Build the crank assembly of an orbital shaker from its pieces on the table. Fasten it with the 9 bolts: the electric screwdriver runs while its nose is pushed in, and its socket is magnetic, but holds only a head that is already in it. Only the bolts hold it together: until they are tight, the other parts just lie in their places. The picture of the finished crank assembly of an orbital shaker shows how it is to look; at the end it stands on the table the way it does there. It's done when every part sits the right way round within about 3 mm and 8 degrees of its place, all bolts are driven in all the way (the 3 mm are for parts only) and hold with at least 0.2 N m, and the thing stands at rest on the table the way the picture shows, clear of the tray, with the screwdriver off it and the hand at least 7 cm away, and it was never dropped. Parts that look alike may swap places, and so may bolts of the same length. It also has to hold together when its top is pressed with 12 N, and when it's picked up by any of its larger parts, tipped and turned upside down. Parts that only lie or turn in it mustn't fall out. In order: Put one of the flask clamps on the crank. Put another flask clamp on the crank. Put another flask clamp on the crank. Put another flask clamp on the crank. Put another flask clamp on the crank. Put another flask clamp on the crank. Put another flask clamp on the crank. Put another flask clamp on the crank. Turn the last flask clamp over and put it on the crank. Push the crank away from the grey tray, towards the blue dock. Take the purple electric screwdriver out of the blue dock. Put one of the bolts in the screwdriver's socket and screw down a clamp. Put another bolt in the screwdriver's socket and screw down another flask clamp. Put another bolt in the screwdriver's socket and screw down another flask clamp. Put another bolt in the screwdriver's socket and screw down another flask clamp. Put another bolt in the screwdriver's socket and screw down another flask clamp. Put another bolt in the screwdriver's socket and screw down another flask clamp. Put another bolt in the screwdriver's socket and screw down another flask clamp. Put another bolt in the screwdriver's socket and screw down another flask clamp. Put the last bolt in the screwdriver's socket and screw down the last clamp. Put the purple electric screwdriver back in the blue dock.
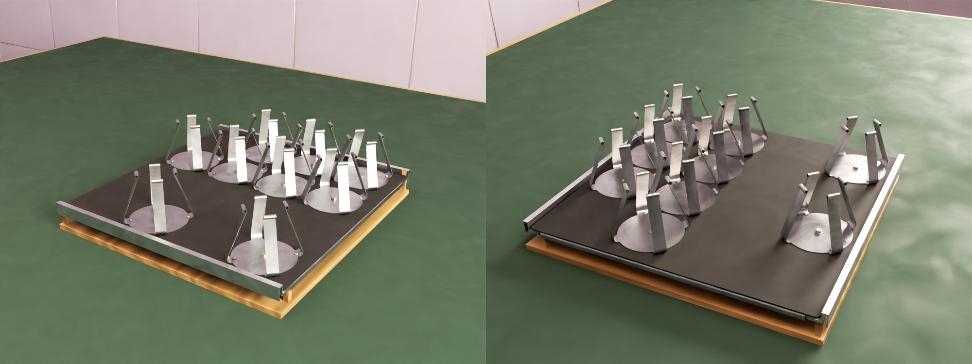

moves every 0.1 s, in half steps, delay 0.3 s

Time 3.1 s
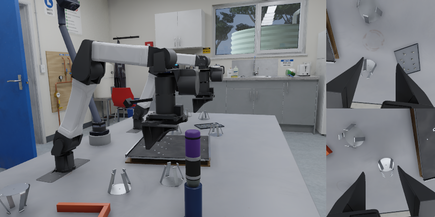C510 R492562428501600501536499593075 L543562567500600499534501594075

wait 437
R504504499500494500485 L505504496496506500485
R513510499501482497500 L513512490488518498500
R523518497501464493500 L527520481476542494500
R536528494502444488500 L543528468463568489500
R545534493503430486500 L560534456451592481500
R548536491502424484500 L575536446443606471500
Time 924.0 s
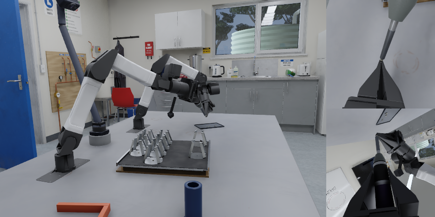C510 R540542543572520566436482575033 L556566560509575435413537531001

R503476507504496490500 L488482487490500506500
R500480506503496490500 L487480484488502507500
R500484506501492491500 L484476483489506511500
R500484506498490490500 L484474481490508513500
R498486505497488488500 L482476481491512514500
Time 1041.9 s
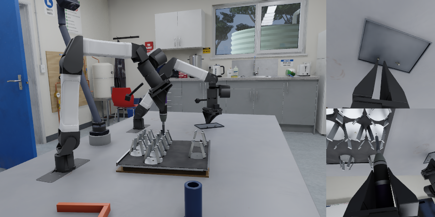C510 R500547502554584508489497599033 L564585589500600495595502532012

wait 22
R518490501
R522494500
R522500502
R519502505
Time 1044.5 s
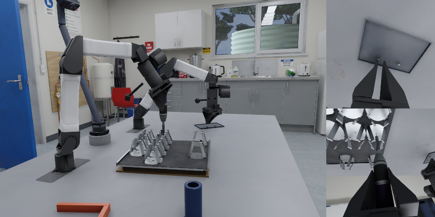C510 R500547502554584508489497599033 L564585589500600495595502532012

R518502508
hold
hold
hold
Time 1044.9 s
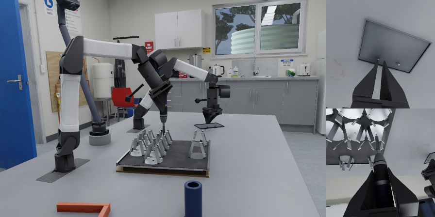C510 R500549501554584508490498599033 L564585589500600495595502532012

hold
hold
R515490505
hold
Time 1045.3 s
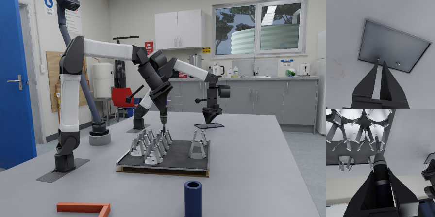C510 R500549502555583508490497599033 L564585589500600495595502532012

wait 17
R515492500
R514496499
R514500499
R515500500
R516498502
R517498504
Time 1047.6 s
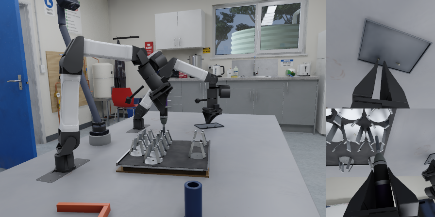C510 R500550501554584507490498599033 L564585589500600495595502532012

hold
hold
hold
hold
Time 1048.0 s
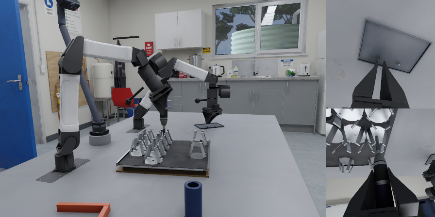C510 R500551501555583508490497599033 L564585589500600495595502532012

hold
hold
hold
hold
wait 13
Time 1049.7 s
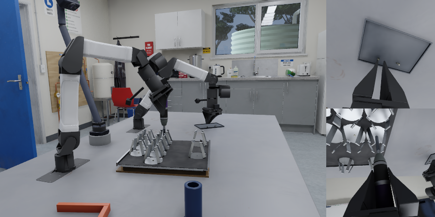C510 R500551501555583508490497599033 L564585589499600495595502532012

hold
hold
R514492503
R513494501500500494500
R506498500499500498500
R501504497498500501500
R493508494495500504500
R487514490495500509500
R483516490
R480520489494500511500
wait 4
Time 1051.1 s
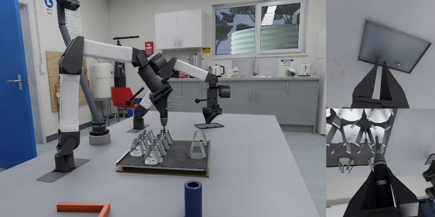C510 R500552501554584508490497599033 L564585589499600495595502532012

R482516488
hold
hold
hold
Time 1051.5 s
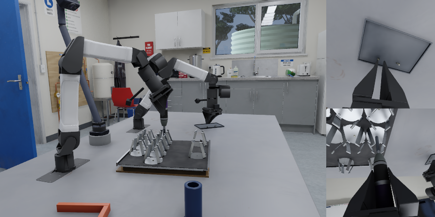C510 R500552501554584508490497599033 L564585589499600495595502532012

hold
R482518488
R483518490
hold
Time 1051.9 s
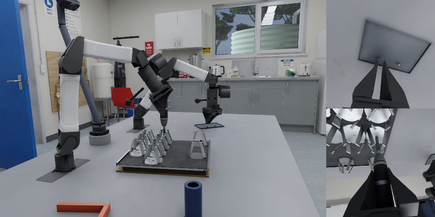C510 R500552501554584508490497599033 L564585589499600495595502532012

R483518490
hold
hold
R483518490
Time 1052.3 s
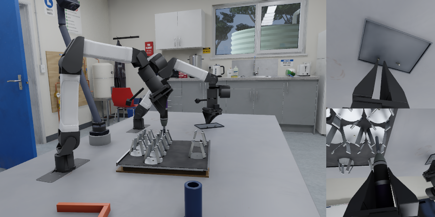C510 R500553501554584507490497599033 L564585589499600495595502532012

hold
hold
hold
R485518489
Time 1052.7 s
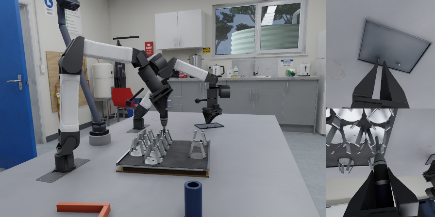C510 R500553501554584507490497599033 L564585589499600495595502532012

R482518488
hold
R482518488
hold
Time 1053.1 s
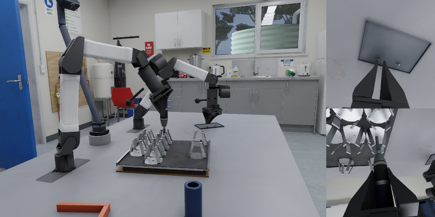C510 R500553501554584507490497599033 L564585589499600495595502532012

hold
hold
hold
hold
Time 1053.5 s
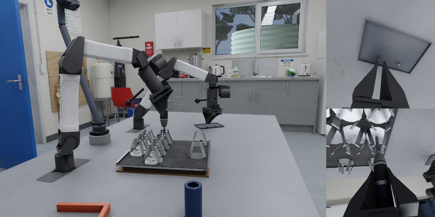C510 R500553501554584507490497599033 L564585589499600495595502532012

R483516490
hold
hold
hold
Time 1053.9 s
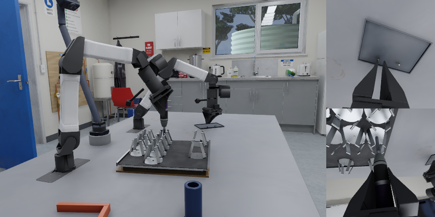C510 R500553501554584507490497599033 L564585589499600495595502532012

hold
hold
hold
hold
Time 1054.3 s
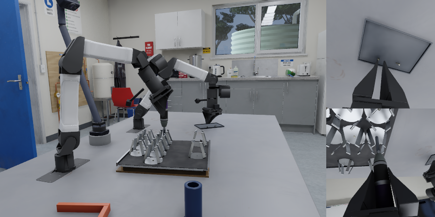C510 R500553501554584507490497599033 L564585589499600495595502532012

hold
hold
hold
hold
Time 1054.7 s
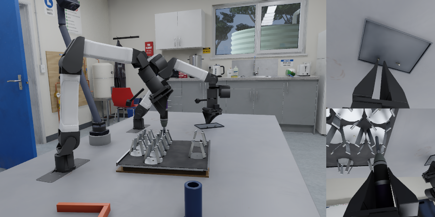C510 R500553501554584508489498599033 L564585589499600495595502532012

hold
hold
hold
hold
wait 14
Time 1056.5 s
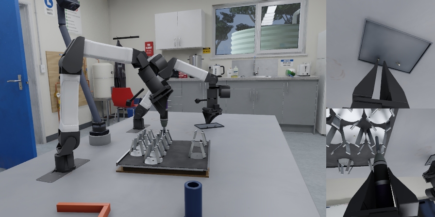C510 R500553501554584508490498599033 L564585589499600495595502532012

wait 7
R482516488
hold
hold
R482518488
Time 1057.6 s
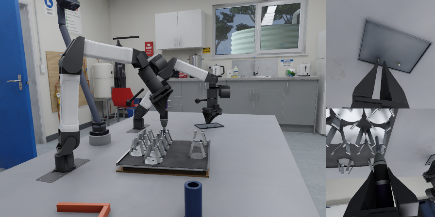C510 R500553501554584508490497599033 L564585589499600495595502532012

hold
hold
hold
hold
hold
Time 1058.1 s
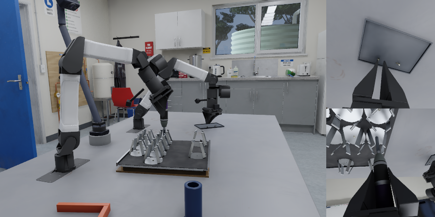C510 R500554501554584508490497599033 L564585589499600495595502532012

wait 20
R487512490495500509500
R495504493497500503500
R505498496499500498500
R510494498500502496500
R511494500
R503502497498500501500
R496510495495500504500
R490518491494500507500
R485522489493500509500
R483522490
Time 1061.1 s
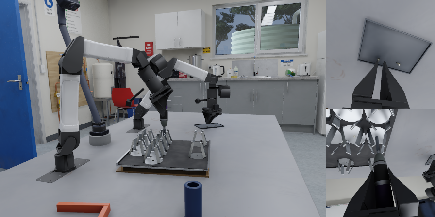C510 R500553501554584508490497599033 L564585589499600495595502532012

hold
R484518487
hold
hold
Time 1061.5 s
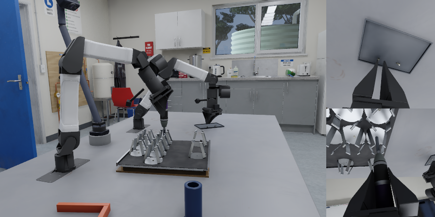C510 R500554501554584508489498599033 L564585589499600495595502532012

hold
hold
hold
hold
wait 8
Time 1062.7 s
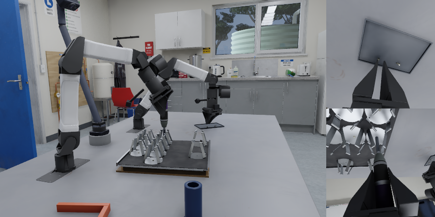C510 R500554501554584508489498599033 L564585589499600495595502532012

hold
hold
hold
hold
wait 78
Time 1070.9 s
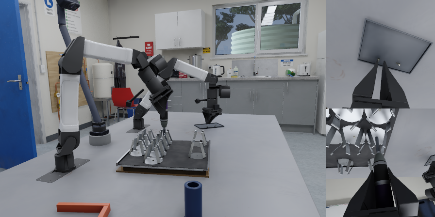C510 R500554501554584508489498599033 L564586589499600495595502532012

hold
hold
hold
hold
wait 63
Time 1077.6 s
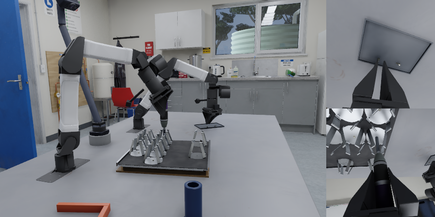C510 R500554501554584508489498599033 L564586589499600495595502532012

hold
hold
hold
hold
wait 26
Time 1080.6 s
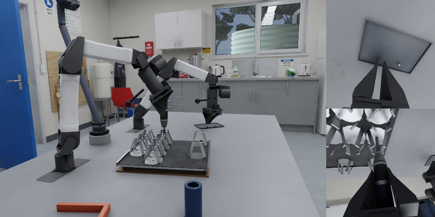C510 R500554501554584508489498599033 L564586589499600495595502532012

hold
hold
hold
hold
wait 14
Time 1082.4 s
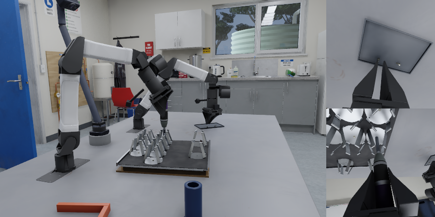C510 R500554501554584508489498599033 L564586589499600495595502532012

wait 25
R485516489
R489512489494502507500 L500506500
R494506491495502504500 L495512498
R501498493497504499500 L495512498
R510492498500504496500
R515488500501506493500
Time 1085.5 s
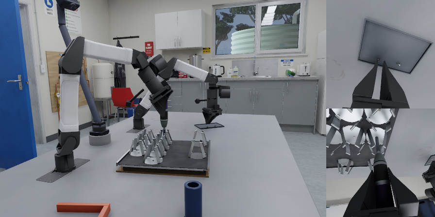C510 R500554501554584508489498599033 L564586589499600495595502531012

R519482503503506490500
R519480503
R516478502
R513474501501504491500
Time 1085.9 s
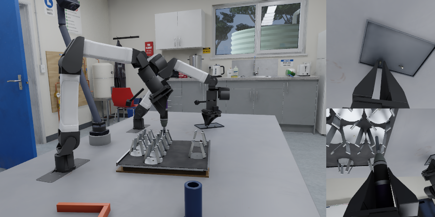C510 R500553501555583508490497599033 L563588589499600495595503531012

R512466502
R509458501500502494500
R504454500
R502444499
